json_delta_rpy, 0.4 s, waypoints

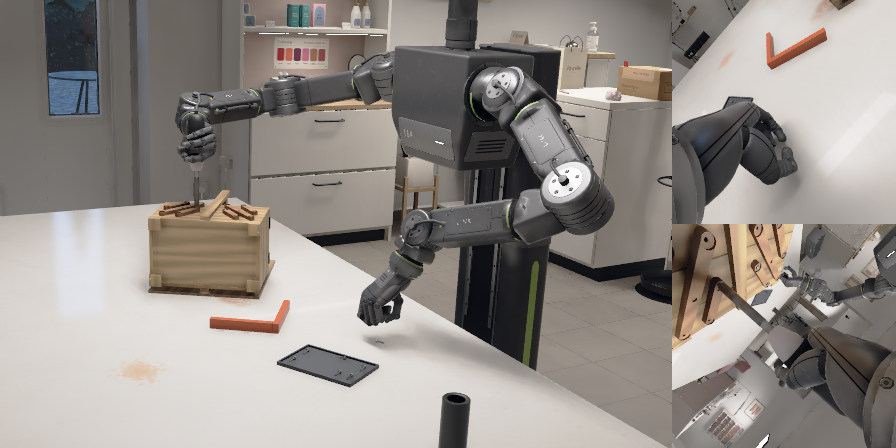R 582 -191 288, 78 60 -18, -62 76 -19, 0, tips 14 40 101, 19 47 104, 5 27 96, -11 39 103, -23 39 90. L 330 195 21, -19 -4 -98, -96 21 18, 3, tips 15 -28 90, 15 -51 92, 5 -36 62, -8 -33 56, -18 -33 50. Base. Camera 1152 1484 622, -47 -84 -26, -88 48 4

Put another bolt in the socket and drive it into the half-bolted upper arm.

{"right": {"position": {"x": -0.4, "y": 0.0, "z": 0.8}, "rotation": {"roll": -0.2, "pitch": 0.2, "yaw": 0.0}, "thumb": {"thumb_x": 1.5, "thumb_y": 15.5, "thumb_z": -6.7}, "index": {"index_x": -1.8, "index_y": -12.5, "index_z": -5.7}, "middle": {"middle_x": 0.1, "middle_y": -2.1, "middle_z": -1.1}, "little": {"little_x": 0.3, "little_y": -2.6, "little_z": -0.5}}, "left": {"position": {"x": 7.9, "y": 22.7, "z": 0.1}, "rotation": {"roll": -4.8, "pitch": -5.3, "yaw": 19.2}, "thumb": {"thumb_x": 0.0, "thumb_y": -0.1, "thumb_z": 0.0}, "index": {"index_x": 0.0, "index_y": 0.2, "index_z": 0.0}, "middle": {"middle_x": -0.3, "middle_y": -0.4, "middle_z": -0.5}, "ring": {"ring_x": -0.1, "ring_y": 0.0, "ring_z": 0.1}, "little": {"little_x": 0.2, "little_y": 0.0, "little_z": 0.0}}, "base": {"forward": 0.0, "left": -0.2, "turn_left": 0.0}}
